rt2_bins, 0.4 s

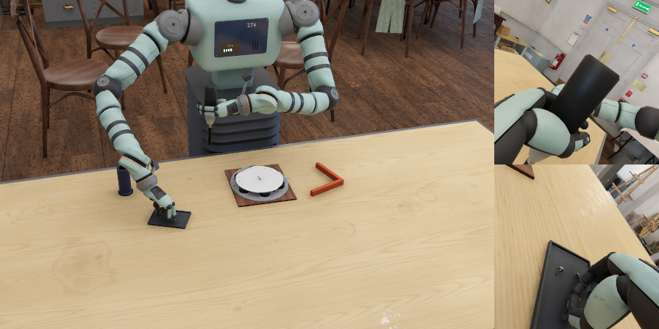R 538 -354 0, 1 1 -100, 80 59 1, 0, tips 14 33 90, 16 44 91, 5 37 57. L 337 -196 259, -64 -76 -15, -77 64 4, 0, tips 13 -36 103, 20 -50 103, 5 -42 103. Base. Camera 1899 -515 1050, -81 24 -53, 28 96 2

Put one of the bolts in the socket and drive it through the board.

0 128 129 139 128 128 128 255 128 128 128 128 128 128 128 128 128 128 128 128 128 128 128 255 128 128 128 128 128 128 128 128 128 128 128 128
